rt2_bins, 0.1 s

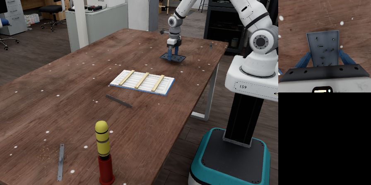R -111 -497 42, 0 1 -100, -100 6 0, 96. Base. Camera 1252 -32 603, -76 -40 -51, -46 89 0

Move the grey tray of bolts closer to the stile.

0 141 122 126 127 128 122 56 128 128 128
